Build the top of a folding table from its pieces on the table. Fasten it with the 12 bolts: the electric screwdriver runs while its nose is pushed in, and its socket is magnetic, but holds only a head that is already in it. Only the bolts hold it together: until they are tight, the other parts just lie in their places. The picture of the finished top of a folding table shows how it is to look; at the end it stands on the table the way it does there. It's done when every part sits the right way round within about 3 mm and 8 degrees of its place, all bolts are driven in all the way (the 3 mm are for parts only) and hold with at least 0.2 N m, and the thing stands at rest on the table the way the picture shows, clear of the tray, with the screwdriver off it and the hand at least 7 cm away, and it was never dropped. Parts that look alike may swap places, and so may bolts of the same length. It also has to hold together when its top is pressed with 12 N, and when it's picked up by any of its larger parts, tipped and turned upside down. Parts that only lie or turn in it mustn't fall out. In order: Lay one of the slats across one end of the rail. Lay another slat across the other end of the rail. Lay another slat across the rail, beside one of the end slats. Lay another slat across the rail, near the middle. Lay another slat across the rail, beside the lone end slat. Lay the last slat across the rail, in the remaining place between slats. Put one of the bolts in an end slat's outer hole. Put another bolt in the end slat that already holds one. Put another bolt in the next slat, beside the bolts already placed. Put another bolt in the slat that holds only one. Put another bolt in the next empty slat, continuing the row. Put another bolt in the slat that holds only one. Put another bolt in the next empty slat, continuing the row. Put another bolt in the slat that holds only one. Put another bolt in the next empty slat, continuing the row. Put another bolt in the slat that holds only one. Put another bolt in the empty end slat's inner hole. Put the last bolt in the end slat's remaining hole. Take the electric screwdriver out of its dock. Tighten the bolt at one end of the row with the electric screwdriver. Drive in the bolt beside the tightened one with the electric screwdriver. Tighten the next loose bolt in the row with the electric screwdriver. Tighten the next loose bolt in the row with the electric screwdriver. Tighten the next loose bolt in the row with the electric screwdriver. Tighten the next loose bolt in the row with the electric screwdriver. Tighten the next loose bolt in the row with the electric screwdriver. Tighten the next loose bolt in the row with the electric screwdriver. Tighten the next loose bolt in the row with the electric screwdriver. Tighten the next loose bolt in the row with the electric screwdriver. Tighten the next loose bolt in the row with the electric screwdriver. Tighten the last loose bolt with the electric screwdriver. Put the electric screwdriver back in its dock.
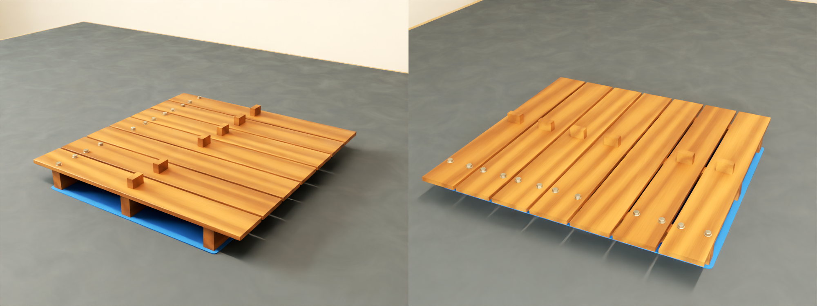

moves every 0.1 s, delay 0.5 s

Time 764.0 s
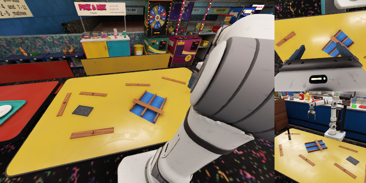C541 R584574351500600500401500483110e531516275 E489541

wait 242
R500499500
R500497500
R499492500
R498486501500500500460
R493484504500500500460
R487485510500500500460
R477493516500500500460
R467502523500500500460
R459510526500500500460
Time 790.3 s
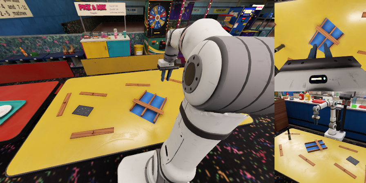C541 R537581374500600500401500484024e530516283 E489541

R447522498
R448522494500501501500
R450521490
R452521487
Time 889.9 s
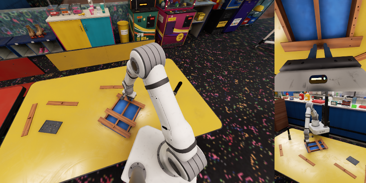C555 R483682359500600500412500547024e509546317 E522555

R536492542
R537494542501499500500
R537496542
R535495541500499500500
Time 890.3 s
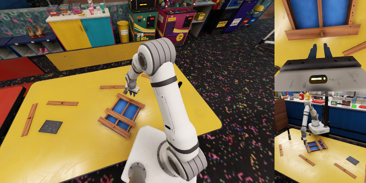C554 R492673370500600499411501546024e517544320 E522555

R534497541500499500500
R534498542501498500500
R535500543
R536501544
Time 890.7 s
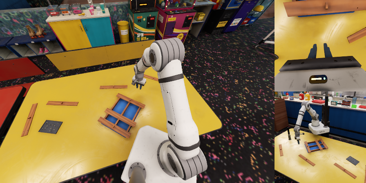C555 R507670388500600499411500545024e527548326 E522555

R537504544500499500500
R537506543
R534510539501499500500
R529513535501499500500
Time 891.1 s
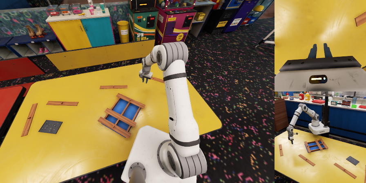C555 R521669405499600499410500543024e535556334 E522555

R522515526
R514516517
R507512509
R502507504
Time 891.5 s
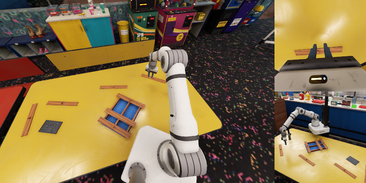C555 R536671423499600499409499542024e543571343 E522555

R500503502
hold
hold
hold
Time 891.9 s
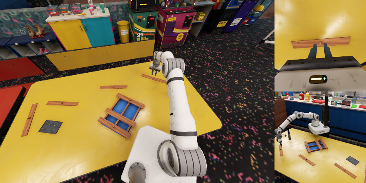C555 R544677433499600499409499541024e546584348 E522555

hold
hold
hold
hold
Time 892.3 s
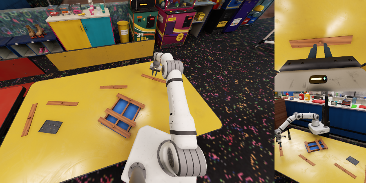C555 R545678434499600500409499541024e546585349 E522555

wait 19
R500501500
R501504501
R502509502
R502518504
R502523506
R502524506
R503519504
R501514501
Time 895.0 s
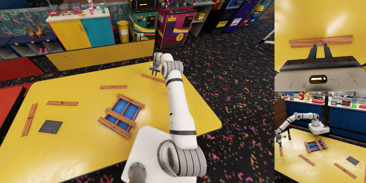C555 R545680434499600500409499541024e546586349 E522555

R500509500
R499505500
R500502500
hold
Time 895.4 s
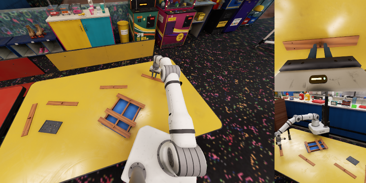C555 R546689436499600499409499541024e547596351 E522555

R500500500500500500476
hold
hold
hold
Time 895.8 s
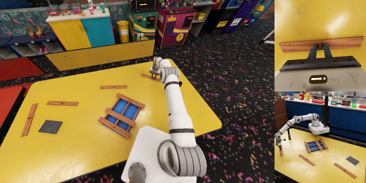C555 R546692436499600500409499541024e547598351 E522555

hold
hold
hold
hold
hold
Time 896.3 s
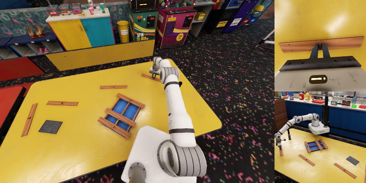C555 R546692436499600500409499541008e547598351 E522555

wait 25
R500498499
R500495499
R501488500
R501481500
R500475498500499500500
R497473495500497500500
R491475489500492500500
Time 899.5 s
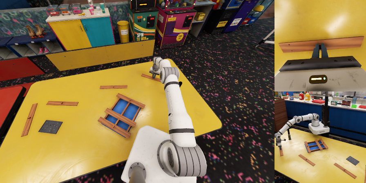C555 R546692436499600500409499541007e547597351 E522555

R485479482500487500500
R480483473500481500500
R477485467499477500500
R476488463499475499500
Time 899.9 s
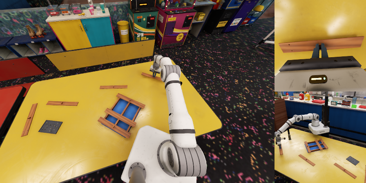C555 R546684436499600500408499540007e547590350 E522555

R475489463499475500500
R474491463500475500500
R474492463500475500500
R474494462499474500500
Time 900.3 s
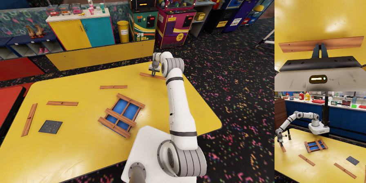C555 R540676427499600500402499520007e543573344 E522555

R474495462499474500500
R474495462499474500500
R474494462500474500500
R474495463500474500500
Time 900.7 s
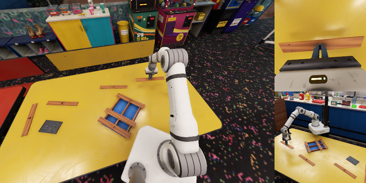C555 R529672412500600500401500484007e537559336 E522555

R475497463499475500500
R475498463499475500500
R474498464499474500500
R474499463499474500500
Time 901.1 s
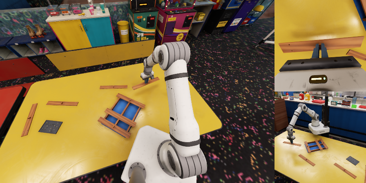C555 R519670396500600499414500449007e531549328 E522555

R474499463499474500500
R474499462500475501500
R474499462500475501500
R474499463499474500500
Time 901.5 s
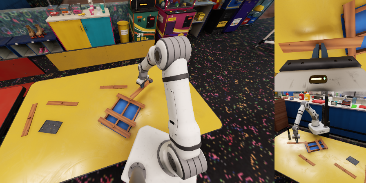C555 R508668381501600500439500421007e525542320 E522555

R474499463499474500500
R473499463499474500500
R473500462499474501500
R473502464500475501500
